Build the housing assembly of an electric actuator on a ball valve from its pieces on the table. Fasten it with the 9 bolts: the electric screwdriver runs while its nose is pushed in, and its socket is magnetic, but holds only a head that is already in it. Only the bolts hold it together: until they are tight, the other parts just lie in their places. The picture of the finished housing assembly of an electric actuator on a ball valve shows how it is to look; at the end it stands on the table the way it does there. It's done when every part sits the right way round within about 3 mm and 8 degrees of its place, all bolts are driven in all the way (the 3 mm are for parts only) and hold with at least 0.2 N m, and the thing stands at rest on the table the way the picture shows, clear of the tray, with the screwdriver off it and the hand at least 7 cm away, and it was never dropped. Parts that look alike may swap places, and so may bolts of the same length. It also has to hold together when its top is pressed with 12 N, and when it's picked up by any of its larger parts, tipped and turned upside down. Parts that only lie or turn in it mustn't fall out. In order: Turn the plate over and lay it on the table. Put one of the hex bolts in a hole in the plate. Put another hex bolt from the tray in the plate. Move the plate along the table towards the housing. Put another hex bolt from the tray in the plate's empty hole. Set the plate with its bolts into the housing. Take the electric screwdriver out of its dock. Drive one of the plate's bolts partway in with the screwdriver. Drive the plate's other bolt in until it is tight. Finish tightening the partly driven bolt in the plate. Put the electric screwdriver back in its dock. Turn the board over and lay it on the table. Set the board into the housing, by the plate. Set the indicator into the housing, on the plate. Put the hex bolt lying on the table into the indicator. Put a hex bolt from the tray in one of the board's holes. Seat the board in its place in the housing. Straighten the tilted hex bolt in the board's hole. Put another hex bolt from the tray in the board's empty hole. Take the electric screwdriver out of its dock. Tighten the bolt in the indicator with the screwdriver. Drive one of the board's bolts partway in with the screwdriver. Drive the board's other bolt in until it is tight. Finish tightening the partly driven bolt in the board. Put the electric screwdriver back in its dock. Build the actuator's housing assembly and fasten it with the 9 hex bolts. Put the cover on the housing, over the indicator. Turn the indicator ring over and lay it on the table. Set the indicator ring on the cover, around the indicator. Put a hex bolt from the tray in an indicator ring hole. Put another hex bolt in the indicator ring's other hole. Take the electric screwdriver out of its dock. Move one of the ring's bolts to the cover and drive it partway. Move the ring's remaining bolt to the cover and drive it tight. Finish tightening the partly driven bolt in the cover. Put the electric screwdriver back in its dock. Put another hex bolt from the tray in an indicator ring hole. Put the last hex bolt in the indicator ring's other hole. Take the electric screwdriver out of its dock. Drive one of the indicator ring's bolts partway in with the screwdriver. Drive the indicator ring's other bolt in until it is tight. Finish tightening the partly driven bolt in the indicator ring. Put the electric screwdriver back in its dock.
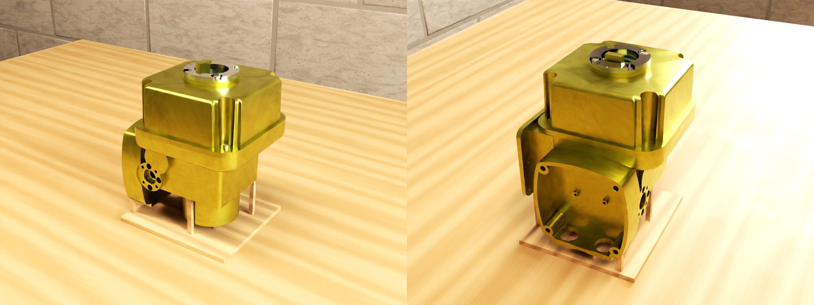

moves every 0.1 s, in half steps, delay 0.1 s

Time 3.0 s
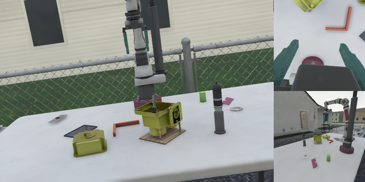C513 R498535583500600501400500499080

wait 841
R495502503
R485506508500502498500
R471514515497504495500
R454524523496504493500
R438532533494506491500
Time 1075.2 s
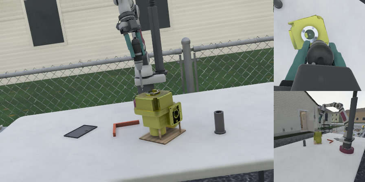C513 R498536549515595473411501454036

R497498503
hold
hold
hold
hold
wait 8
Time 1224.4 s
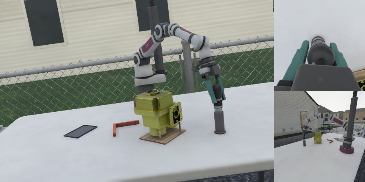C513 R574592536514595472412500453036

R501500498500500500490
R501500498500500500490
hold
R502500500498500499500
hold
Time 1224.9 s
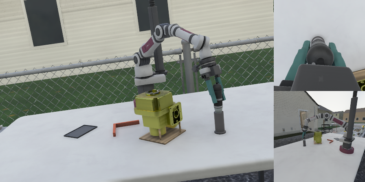C513 R574592536514595473412500453036

hold
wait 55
R502496500
R502492500
R502478500
R502464500
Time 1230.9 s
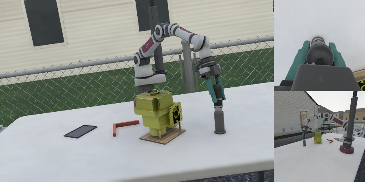C513 R575590536515595472412500453036

R500448500
R498434500
R494424499
R488422501500502500500
R477424506500504500500
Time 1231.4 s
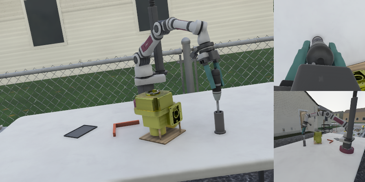C513 R574575536515595472412500453036

R463424509500508500500
R447430513500510500500
R432434516500512500500
R420440519500514502500
R416446518500516502500
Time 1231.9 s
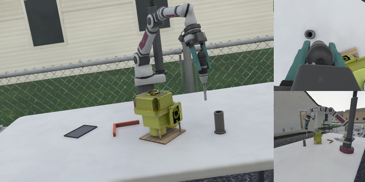C513 R558554540512595470407500462036

R412450519502516501500
R410454518502516501500
R408458518500518502500
R409460522500518502500
R407464524500518502500
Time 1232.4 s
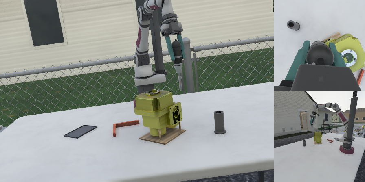C513 R533542545507595469403500477036

R405472523500518502500
R406480520502516501500
R410486518502516501500
R426494516500514502500
R445502511500510502500
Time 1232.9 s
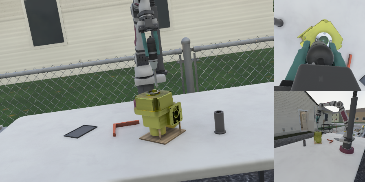C513 R509537550503595469400500491036

R465506508500506502500
R481508505500504502500
R492504502
R496502501
hold
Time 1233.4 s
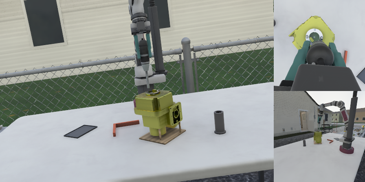C513 R504539551501595469400499495036

R500498502
hold
hold
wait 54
R497498495
R492500485
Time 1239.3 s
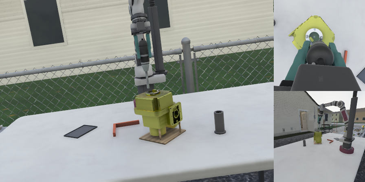C513 R504539551501595469400499495036

R491504480
R491504480
R491504481
R495504489
R497502495
